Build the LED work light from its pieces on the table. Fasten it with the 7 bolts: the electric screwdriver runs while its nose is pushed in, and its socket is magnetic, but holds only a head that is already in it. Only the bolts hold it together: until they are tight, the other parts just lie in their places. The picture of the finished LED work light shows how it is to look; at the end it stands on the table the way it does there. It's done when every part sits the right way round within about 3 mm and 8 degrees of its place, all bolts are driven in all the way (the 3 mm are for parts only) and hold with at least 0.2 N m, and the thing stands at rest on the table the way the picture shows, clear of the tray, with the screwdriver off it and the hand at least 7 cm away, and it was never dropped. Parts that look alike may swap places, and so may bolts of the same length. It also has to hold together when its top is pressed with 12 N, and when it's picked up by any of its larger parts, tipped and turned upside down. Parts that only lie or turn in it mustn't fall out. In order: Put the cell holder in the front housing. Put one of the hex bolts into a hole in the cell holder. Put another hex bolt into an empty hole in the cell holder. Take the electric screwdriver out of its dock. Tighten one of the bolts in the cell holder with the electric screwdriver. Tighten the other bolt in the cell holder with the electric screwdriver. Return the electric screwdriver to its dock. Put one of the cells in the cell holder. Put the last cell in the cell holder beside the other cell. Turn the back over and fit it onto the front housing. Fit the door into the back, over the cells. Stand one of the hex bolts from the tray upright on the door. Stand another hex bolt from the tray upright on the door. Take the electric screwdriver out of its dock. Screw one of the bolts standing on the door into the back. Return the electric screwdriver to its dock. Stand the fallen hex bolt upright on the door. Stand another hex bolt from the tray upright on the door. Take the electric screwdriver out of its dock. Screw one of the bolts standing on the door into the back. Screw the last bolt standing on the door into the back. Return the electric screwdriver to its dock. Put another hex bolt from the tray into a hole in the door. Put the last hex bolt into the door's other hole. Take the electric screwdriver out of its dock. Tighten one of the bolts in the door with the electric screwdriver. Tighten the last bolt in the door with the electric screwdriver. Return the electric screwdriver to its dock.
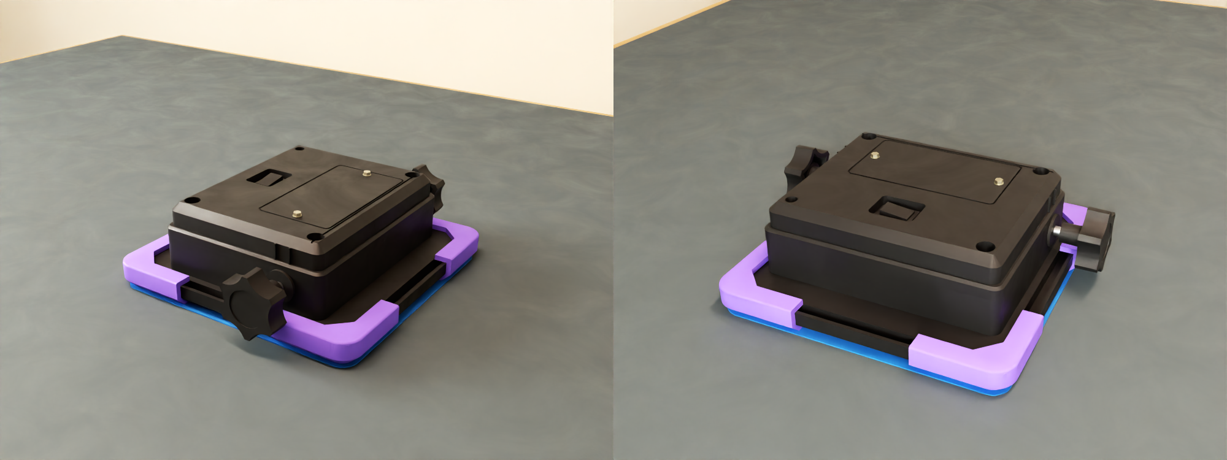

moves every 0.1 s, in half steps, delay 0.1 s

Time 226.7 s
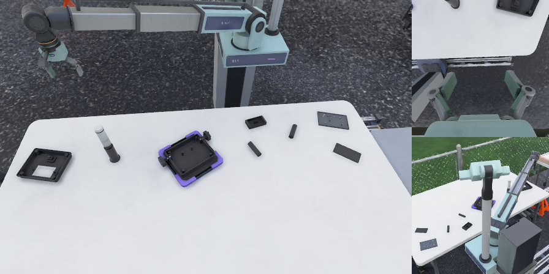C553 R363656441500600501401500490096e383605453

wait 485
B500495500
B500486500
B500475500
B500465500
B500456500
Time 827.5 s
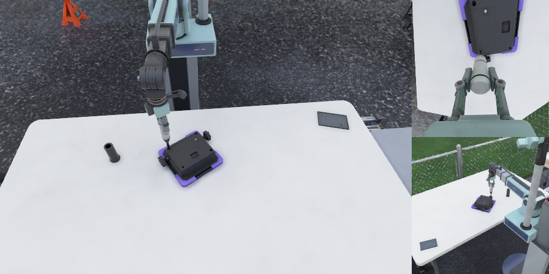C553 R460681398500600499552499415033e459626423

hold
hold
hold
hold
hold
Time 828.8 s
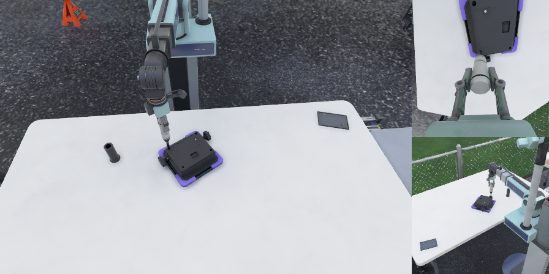C553 R460678398501600500552499415033e459624423

R500434500
R500450500
R500472500
hold
hold
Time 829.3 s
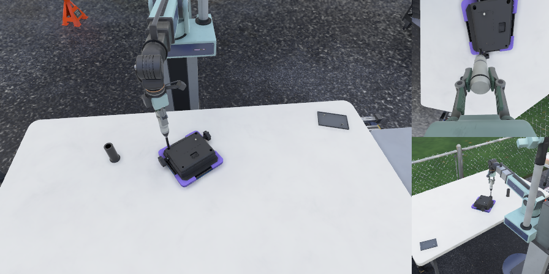C553 R460670398501600499552499415033e459617423

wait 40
R506496504500502500500
R526488512497508499500
R551480522497522499500
R577472532497544499500
R591470538499566498500
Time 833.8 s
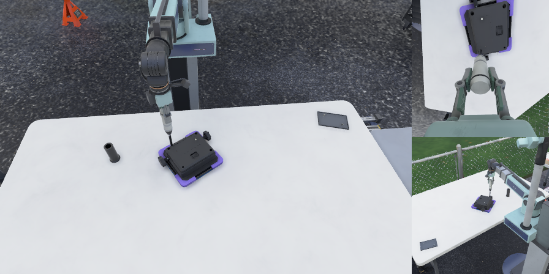C553 R467668401501600498542498409033e464615426

R597472540499582498500
R591476538500586496500
R581484535501584497500
R569490529503576496500
R553502523504560498500
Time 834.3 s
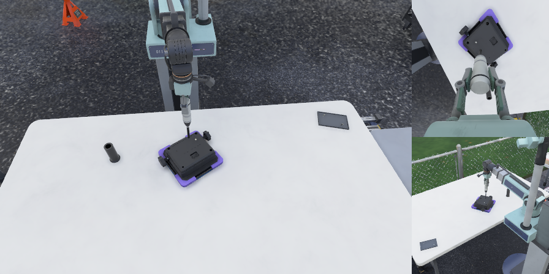C553 R485664408500600497486497401033e479612433

R536508516504544500500
R520508510504524500500
hold
R503500501
hold
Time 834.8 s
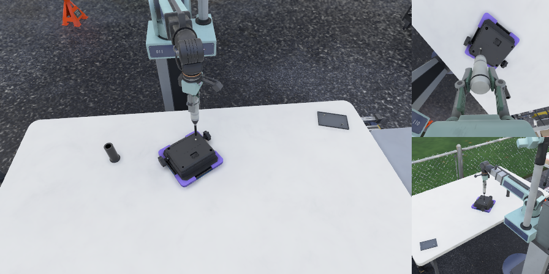C553 R490665410500600500467500406033e483613434

hold
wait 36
R500498500500508500500
R500498500500528500500
R498498501500546500500
R498498501500554500500
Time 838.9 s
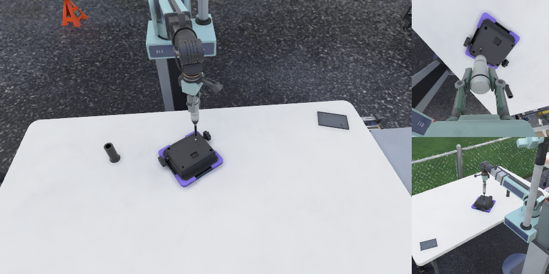C553 R490665410500600500456500410033e483613434

R498498501500548500500
R498498501500530500500
hold
hold
hold
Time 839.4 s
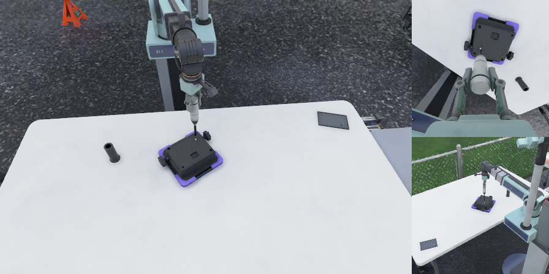C553 R489665410500600500438500422033e483613434

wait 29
R500500500
R499510498
R499528498502496499500
R499542498502494499500
R499538498502494499500
R499522498500496500500
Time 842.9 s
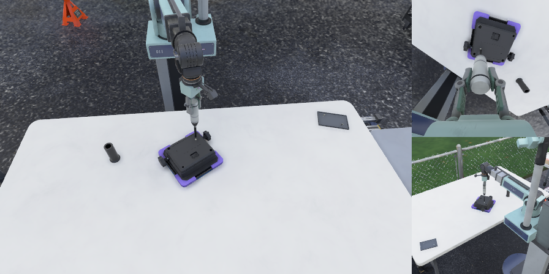C553 R489671409500600501440501420033e483618433

hold
hold
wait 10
R500500500
R500504500
R500506500
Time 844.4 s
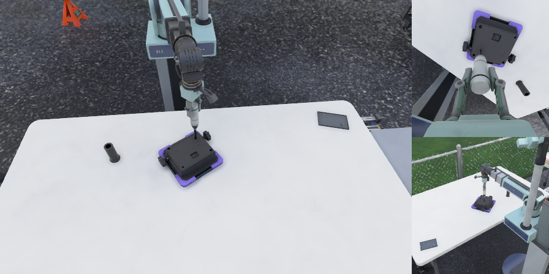C553 R489673409500600500441500419033e483619433

hold
hold
hold
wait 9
R500500500500490500500
R500500500498462501500
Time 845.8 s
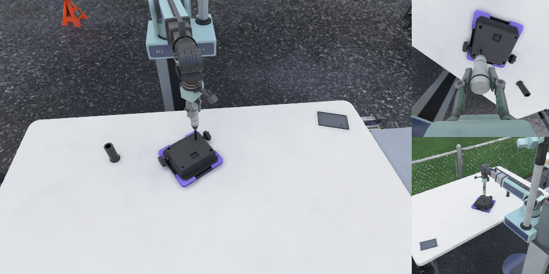C553 R489673409500600501442501419033e483620433

R502498499498434501500
R502498499498414501500
R502498499500406500500
R502498499500404500500
R502492499498412501500
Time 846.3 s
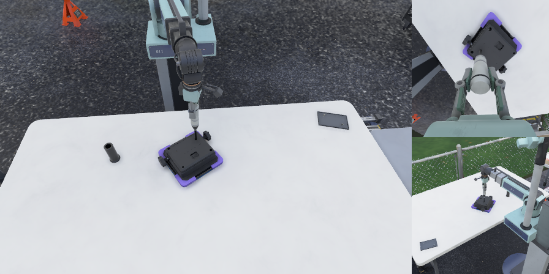C553 R489673409500600501494501400033e483620433

R501472502497440499500
R499456512
R498460537495488498500
R496480557
R497504559497496499500
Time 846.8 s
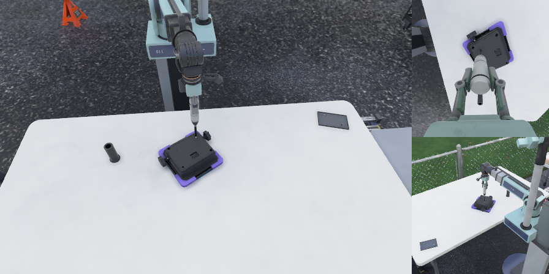C553 R489668415501600498521498402033e483615438

R498518543503498501500
R500518522
hold
hold
hold
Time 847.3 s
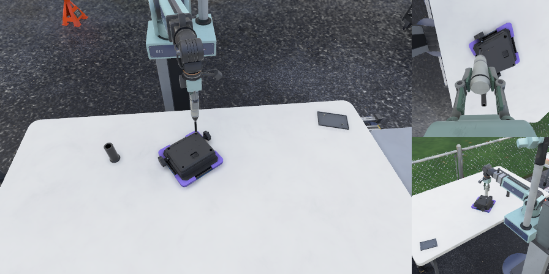C553 R489670419500600500522500402033e482618443

hold
hold
hold
hold
hold
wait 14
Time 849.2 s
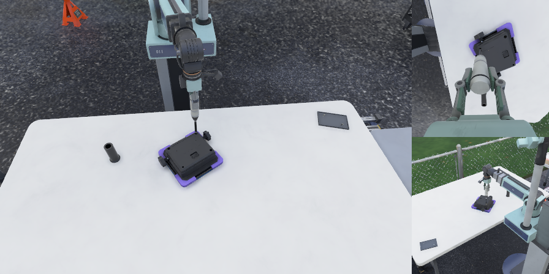C553 R489670419500600500522500402033e482618443

hold
hold
hold
hold
hold
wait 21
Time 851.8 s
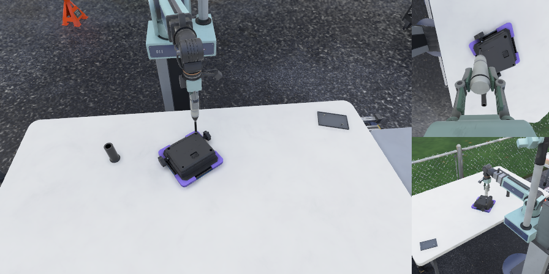C553 R489670419500600500522500402033e482618443

hold
hold
hold
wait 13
R500500500
R501512502
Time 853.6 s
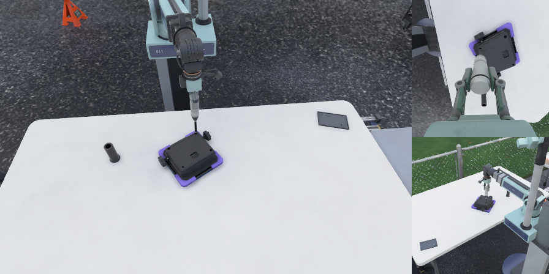C553 R489670419500600500522500402033e482618443

R502526504
R502530504498500501500
hold
R500508500
hold
